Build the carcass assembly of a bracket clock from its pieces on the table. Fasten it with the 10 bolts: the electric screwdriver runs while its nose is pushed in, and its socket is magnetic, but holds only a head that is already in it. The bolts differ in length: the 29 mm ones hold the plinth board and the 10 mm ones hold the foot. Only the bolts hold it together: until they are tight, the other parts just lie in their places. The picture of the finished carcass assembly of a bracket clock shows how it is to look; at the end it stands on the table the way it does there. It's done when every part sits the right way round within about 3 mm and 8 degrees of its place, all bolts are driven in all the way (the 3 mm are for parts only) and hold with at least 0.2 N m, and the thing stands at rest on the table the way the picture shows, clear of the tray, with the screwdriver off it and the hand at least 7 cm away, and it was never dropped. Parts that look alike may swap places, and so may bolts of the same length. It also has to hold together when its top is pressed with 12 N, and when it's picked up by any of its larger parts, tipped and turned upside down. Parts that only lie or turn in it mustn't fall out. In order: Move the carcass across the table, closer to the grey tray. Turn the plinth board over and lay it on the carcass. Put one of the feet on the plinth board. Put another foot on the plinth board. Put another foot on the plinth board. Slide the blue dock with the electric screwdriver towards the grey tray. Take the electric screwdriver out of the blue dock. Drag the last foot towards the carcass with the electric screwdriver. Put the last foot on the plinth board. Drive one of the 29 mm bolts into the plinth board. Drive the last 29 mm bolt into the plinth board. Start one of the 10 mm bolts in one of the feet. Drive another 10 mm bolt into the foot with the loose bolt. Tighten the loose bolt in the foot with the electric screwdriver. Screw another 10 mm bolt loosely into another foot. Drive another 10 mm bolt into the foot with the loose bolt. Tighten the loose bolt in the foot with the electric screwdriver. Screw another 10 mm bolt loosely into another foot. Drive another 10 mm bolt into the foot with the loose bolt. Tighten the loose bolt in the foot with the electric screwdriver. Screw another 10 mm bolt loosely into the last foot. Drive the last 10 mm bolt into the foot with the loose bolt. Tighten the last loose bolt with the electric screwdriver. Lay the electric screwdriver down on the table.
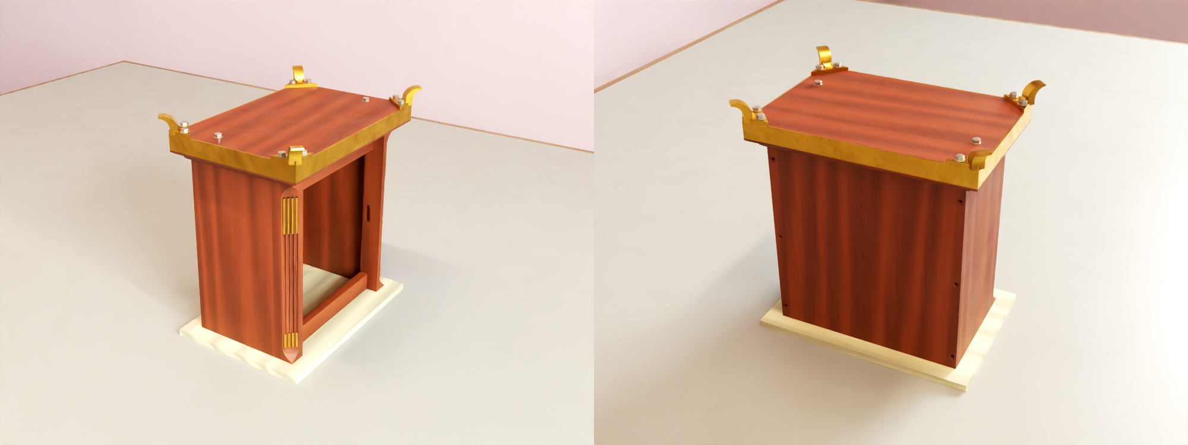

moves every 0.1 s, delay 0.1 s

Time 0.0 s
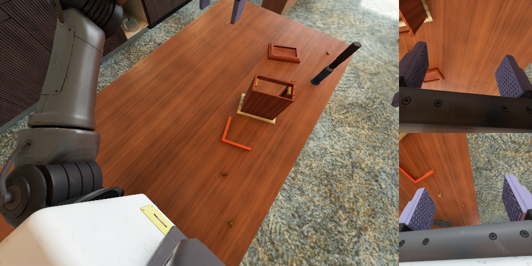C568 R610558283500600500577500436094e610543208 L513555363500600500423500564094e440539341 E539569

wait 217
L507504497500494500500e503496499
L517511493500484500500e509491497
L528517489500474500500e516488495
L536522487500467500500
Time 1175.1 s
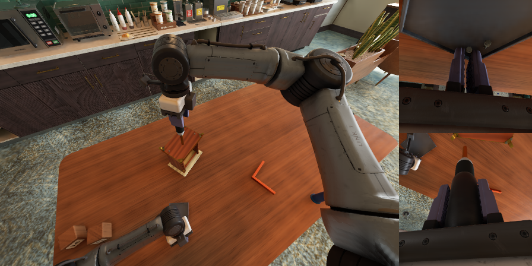C554 R484578321499600500529500596034e565544322 L481686243518593467587500548007e403632218 E473554

L500501500500500500497
hold
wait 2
L500501500500500500497
hold
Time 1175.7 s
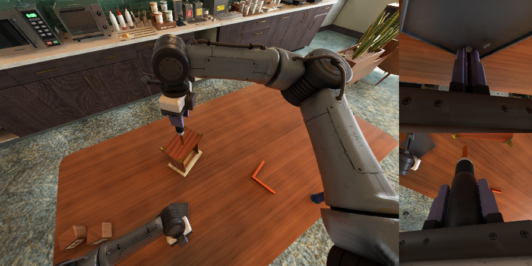C554 R484578321499600500529500596034e565544322 L481686243518593467587500548002e403632218 E473554

hold
L500501500500499500504
hold
hold
hold
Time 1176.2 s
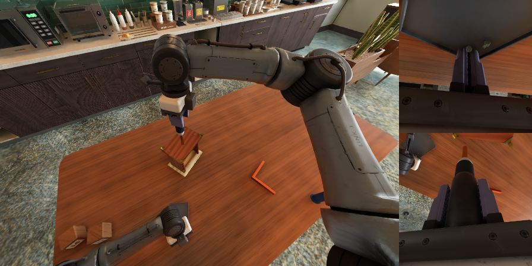C554 R484578321499600500529500596034e565544322 L481686243519593468587500549002e403633217 E473554

hold
hold
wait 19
L499495500500501500509
L499485501
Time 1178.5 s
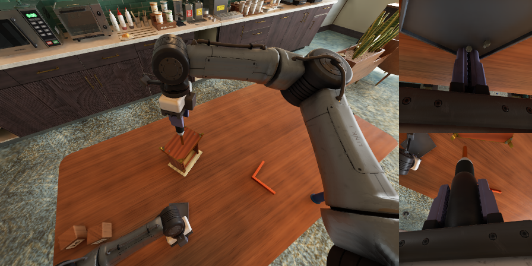C554 R484578321499600500529500596034e565544322 L481686243519593468587500549002e403633217 E473554

L499476509505503497500
L498474521512508491500
L496473533519513487500
L494471541525516485509
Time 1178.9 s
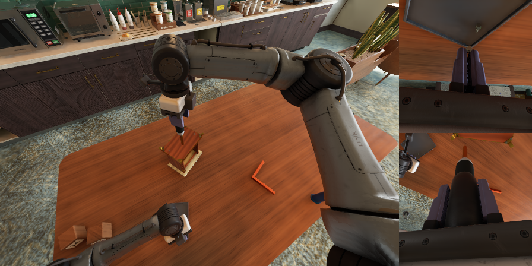C554 R484578321499600500529500596034e565544322 L481677247522594474590491544002e400629219 E473554

L494470545528517486500
L494469545530517488500
L494468545531517489500
L493467546532516491500
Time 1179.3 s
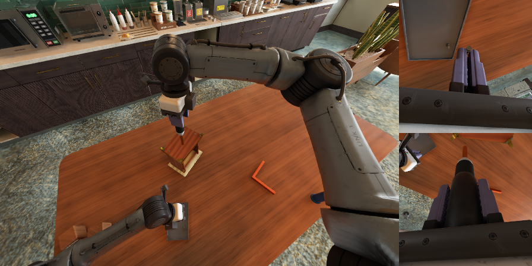C554 R484578321499600500529500596034e565544322 L478665265538592503592462511002e393621219 E473554

L492467545533515494500
L492466545535514496500
L492467544535513498500
L492466545535512500500
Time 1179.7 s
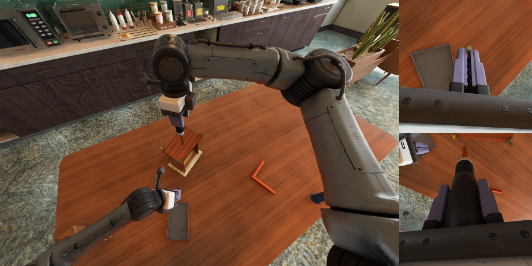C554 R484578321499600500529500596034e565544322 L475651284551579534585458470002e388615218 E473554

L492466545535510502500
L492466546536508503500
L492467545531505503500e498484513
L492468543523503503500e497469523
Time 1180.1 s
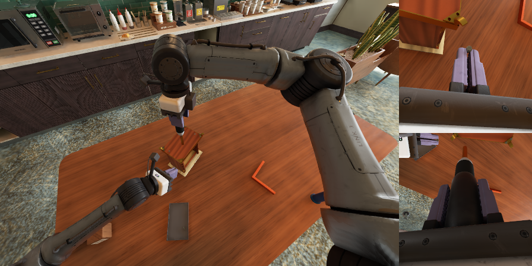C554 R484578321499600500529500596034e565544322 L472637303558555561579483440002e386612219 E473554

R500498501 L495471540514502502500e498461529
L500479535506501501500e503461531
L506487528
L510494522
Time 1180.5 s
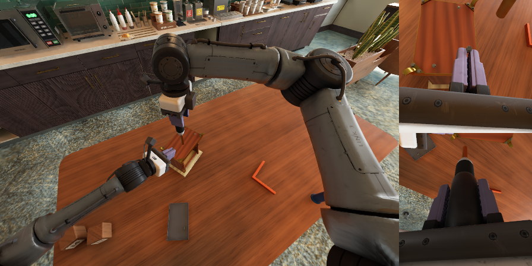C554 R484578321499600500529500596034e565544322 L470625320559541570577500436002e386597230 E473554

L510499514
L505501506
hold
hold
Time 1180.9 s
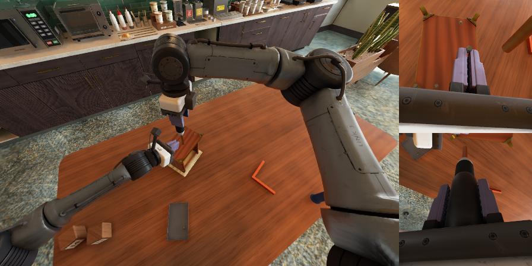C554 R484578321499600500529500596034e565544322 L474623327558541570577500436002e390594237 E473554

hold
hold
hold
hold
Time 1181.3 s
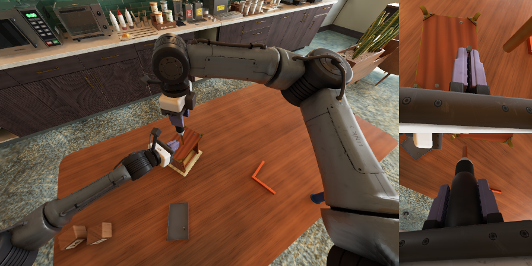C554 R484578321499600500529500596034e565544322 L474624327558541570577500436002e390594237 E473554

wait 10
R499499501
R493499506
R486499513
R483499515
R485499514
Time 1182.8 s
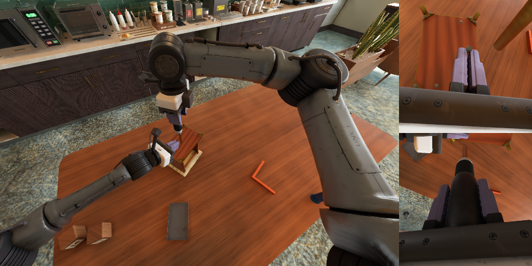C554 R481578323499600500529501596034e562544322 L474624327558541570577500436002e390594237 E473554

R491499508
hold
hold
hold
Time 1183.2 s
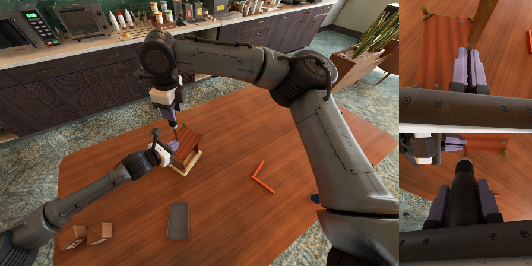C554 R477578327499600500529500596034e558544322 L474624327558541570577500436002e390594237 E473554

hold
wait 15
R499501500
R499505500
R499507500
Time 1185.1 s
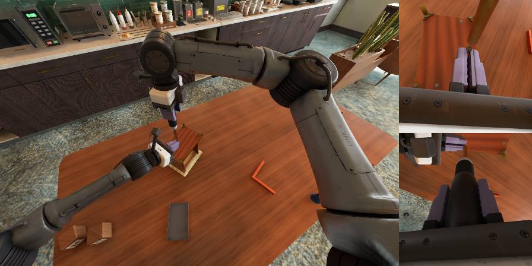C554 R477578327499600500529500596034e558544322 L474624327558541570577500436002e390594237 E473554

R500505500
R500503500
R500503500
R500503500
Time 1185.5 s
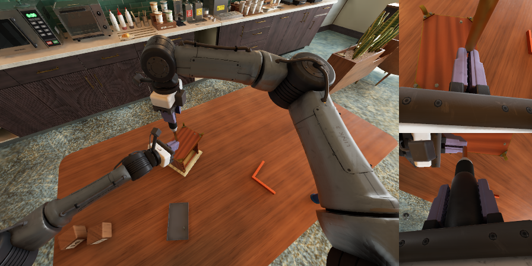C554 R477581327499600500529500596034e558546323 L474624327558541570577500436002e390594237 E473554

R500502500 L500499500
R500502500
R500503500
L500498501503500498509
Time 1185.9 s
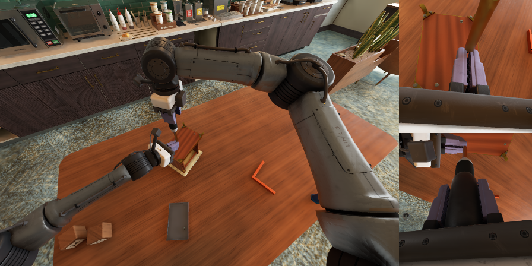C554 R477581327499600500529500596034e558546323 L474624327558542570577500436003e390594237 E473554

R500503501 L501498502507500495500
R500504500 L501498502509500492500
R500505500 L502499501510500491500
L501498502511500491500
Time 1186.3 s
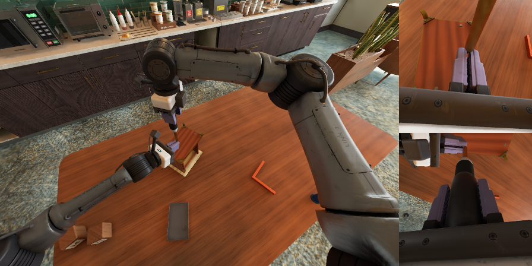C554 R477582327499600500529500596034e558547323 L474624327560534572577500436003e390600234 E473554

R500505500 L501499502511500491500
L502498502511500491500
R500504499 L502499502511500491500
L501498502509500493500
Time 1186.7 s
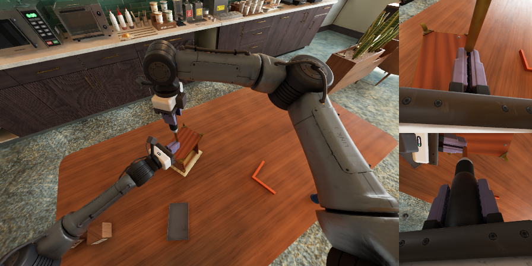C554 R477583327499600500529500596034e558547323 L475624328563515576577500436003e394613229 E473554

hold
R499502500
hold
R500501500
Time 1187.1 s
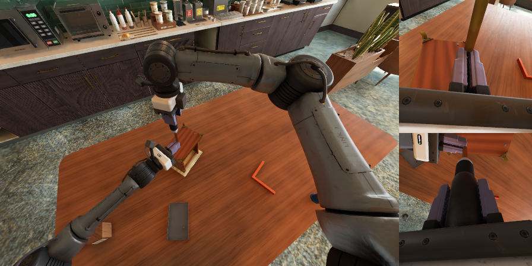C554 R477583327499600501529500596034e558547323 L475624328564505576577500436003e396618227 E473554

R500498499e500496499 L501499500
R500497499
hold
hold
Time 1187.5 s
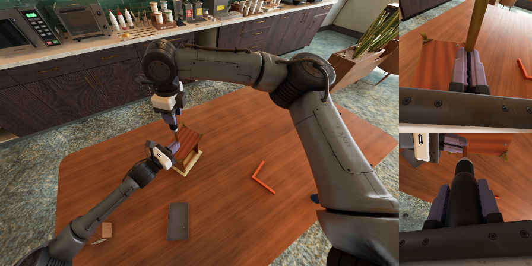C554 R477582327499600500529500596034e558546323 L475624328564505577577500436002e396618227 E473554

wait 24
L500500500500500500518
hold
hold
hold
hold
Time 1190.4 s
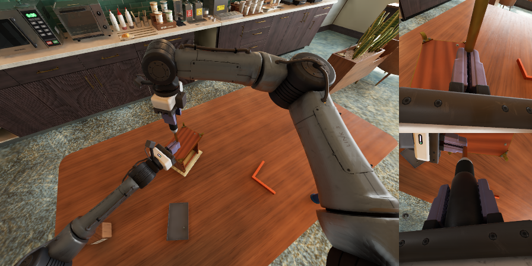C554 R477582327499600500529500596034e558546323 L475624328564505577577500436007e396619227 E473554

hold
L500499500500500500540
R500499499 L495498494500500500540
R500501496 L489497486499500500540
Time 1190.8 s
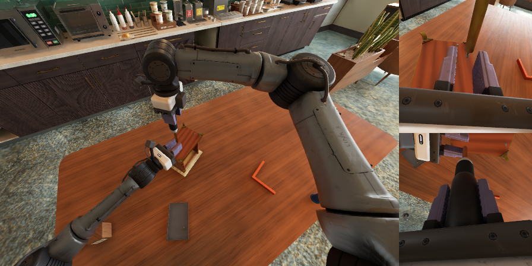C554 R477582327499600500529500596034e558546323 L475624328564505577577500436029e396618227 E473554

R499508488 L494498480494500505540
R499518481 L505501478487500512540e482472502
R500524478 L510513482487500511538
R501526477 L507528488492500507500
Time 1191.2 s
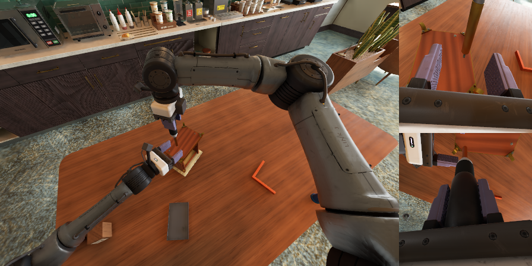C554 R476586322499600500529500596034e558547323 L474623321563517576577501436065e390613225 E473554

R501524482 L505532493496500503500
R500520491 L503523497
R500511499 L500514500
R500504501 L499510501
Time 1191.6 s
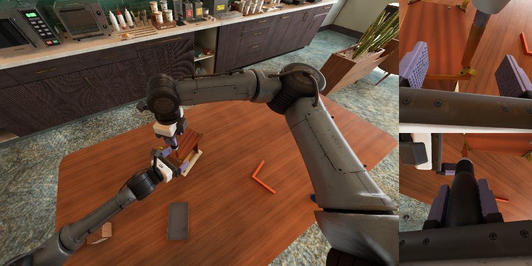C554 R477597315499600500529500596034e558552324 L476634317562527574577500436094e391615224 E473554

L500506500
hold
R500499500
hold
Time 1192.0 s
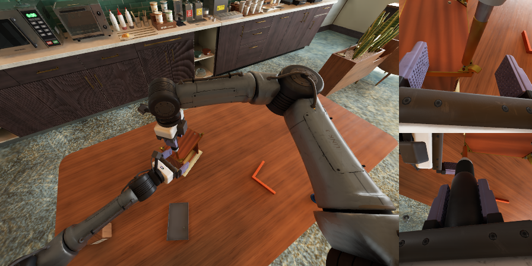C554 R477598315499600500529500596034e558553324 L476636317562526574577501436094e392616223 E473554

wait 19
R500500500
R501503500
R502507501
R502507501
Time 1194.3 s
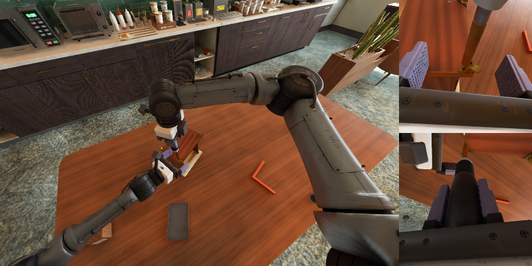C554 R477599315499600500529500596034e558554324 L476636317562526574577501436094e392616223 E473554

R501505500e500499500
R500503500
hold
R500501500
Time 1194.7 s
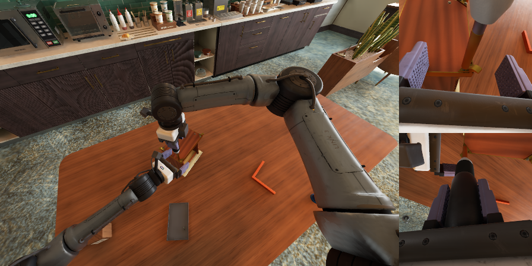C554 R477602315499600500529500596034e559554324 L476637317562526574577501436094e392616223 E473554

hold
R500501500
R500502500
hold
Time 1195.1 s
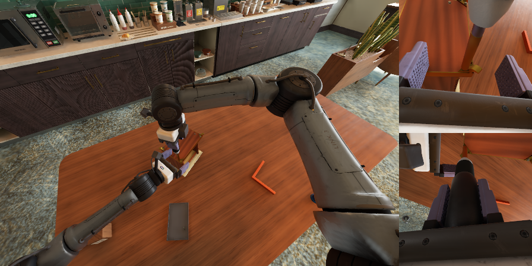C554 R477602315499600500529500596034e559555324 L476637317562526574577501436094e392616223 E473554

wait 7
R500500499
R501500498
R501500499
R501499501 L500501500
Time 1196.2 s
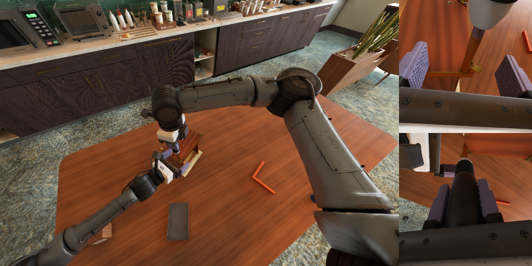C554 R477603315499600500529500596034e559555324 L476637317562526574577501436094e392616223 E473554

R501499502
R500499502
R499499501
hold
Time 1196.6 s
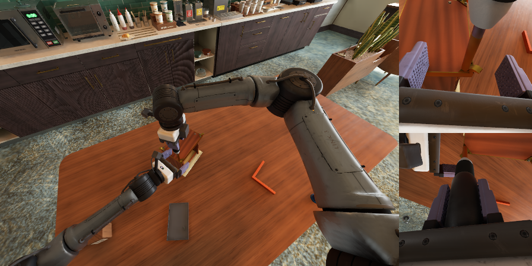C554 R477603315498600500529501596034e559555324 L476637317562526574577501436094e392616223 E473554

R499499500
R499499499
hold
R500499499
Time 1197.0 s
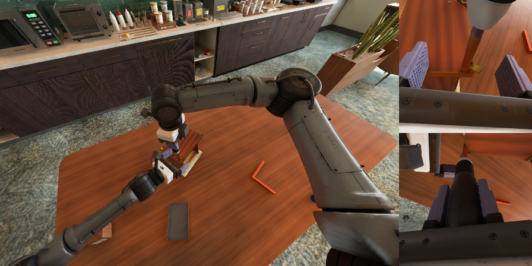C554 R477603315499600500529501596034e558555324 L476637317562526574577501436094e392616223 E473554

R501499499
hold
hold
hold
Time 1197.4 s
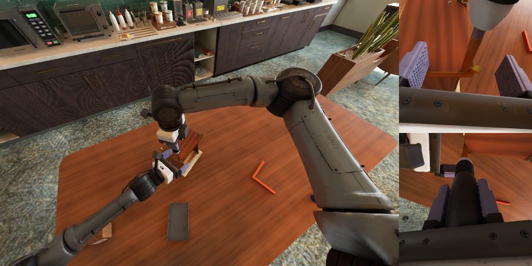C554 R477603315499600500529500596034e559555324 L476637317562526574577501436094e392616223 E473554

hold
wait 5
R500500502
R500500503
R499499502
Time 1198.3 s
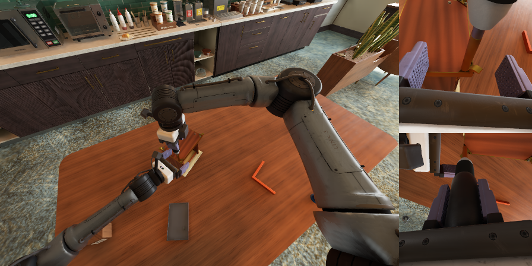C554 R477603315499600500529501596034e559555324 L476637317562526574577501436094e392616223 E473554

R498499500
R498499498
R499499498
R501499498
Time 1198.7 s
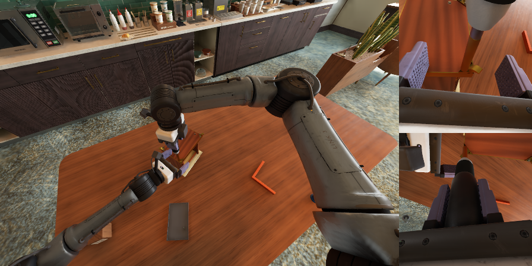C554 R477603315499600500529500596034e558555324 L476637317562526574577501436094e392616223 E473554

hold
R502499500
hold
R502500501
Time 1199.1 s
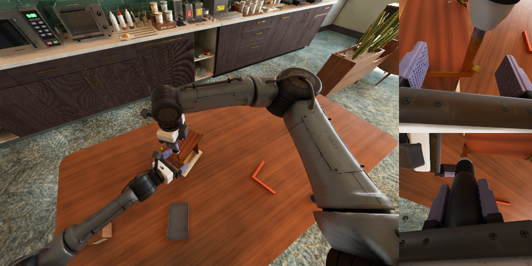C554 R477603315499600500529500596034e559555324 L476637317562526574577501436094e392616223 E473554

R501500502
R500500502
R499500502
hold
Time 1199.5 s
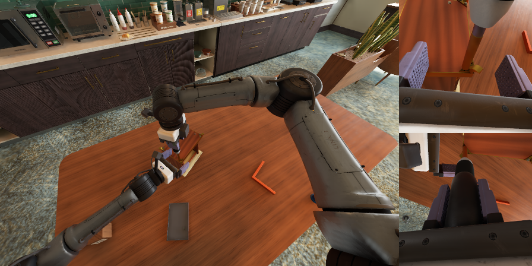C554 R477603315499600500529500596034e559555324 L476637317562526574577501436094e392616223 E473554

R499500500
hold
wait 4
R500500499
R500499497
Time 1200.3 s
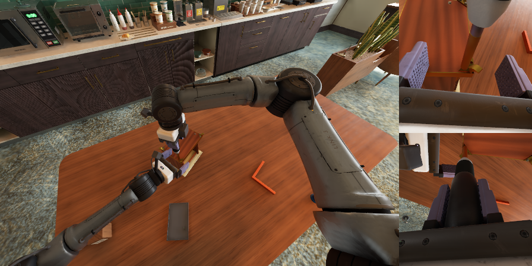C554 R477603315499600500529500596034e559555324 L476637317562526574577501436094e392616223 E473554

hold
R501500499
hold
R501500501
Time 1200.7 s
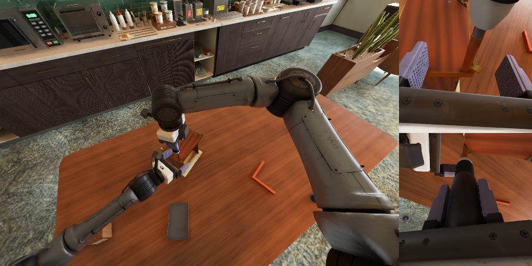C554 R477603315499600500529500596034e559555324 L476637317562526574577501436094e392616223 E473554

R500500501
R499500501
hold
R498500500
